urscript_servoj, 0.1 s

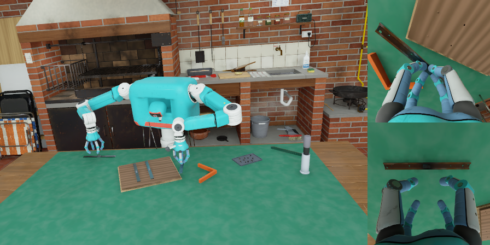R joints 38 66 -42 119 73 -93 -8, 383 -325 829, 0 0 -100, 46 89 0, 60, tips 0 -36 123, 37 0 123, 0 37 123, -37 0 123. L joints 54 67 -63 125 -105 85 -1, 361 271 828, 0 0 -100, 36 -93 -1, 4, tips 0 8 123, 14 0 123, 0 -10 123, -13 0 122. Torso joints 408. Base. Camera 1595 907 1543, -85 -42 -33, -42 91 -7
servoj([0.6705, 1.1554, -0.7382, 2.0760, 1.2672, -1.6199, -0.1463]) # right
rq_move(135) # right
set_thumb([0.000, -0.036, 0.123]) # right
set_index([0.037, 0.000, 0.123]) # right
set_middle([0.000, 0.037, 0.123]) # right
set_ring([-0.037, 0.000, 0.123]) # right
servoj([0.9420, 1.1625, -1.0965, 2.1798, -1.8363, 1.4798, -0.0108]) # left
rq_move(246) # left
set_thumb([0.000, 0.008, 0.123]) # left
set_index([0.014, 0.000, 0.123]) # left
set_middle([0.000, -0.010, 0.123]) # left
set_ring([-0.013, 0.000, 0.122]) # left
set_torso([0.408])
set_base([0.000, 0.000, 0.0000])

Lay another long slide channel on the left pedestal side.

servoj([0.6725, 1.1575, -0.7357, 2.0788, 1.2711, -1.6227, -0.1449]) # right
set_thumb([0.000, -0.037, 0.123]) # right
servoj([0.9994, 1.0053, -1.1173, 2.1562, -1.8595, 1.5500, 0.2493]) # left
rq_move(255) # left
set_thumb([0.000, 0.002, 0.121]) # left
set_index([0.007, 0.001, 0.120]) # left
set_middle([0.001, -0.002, 0.119]) # left
set_ring([-0.007, 0.001, 0.119]) # left
set_torso([0.407])
set_base([0.000, 0.000, 0.0003])
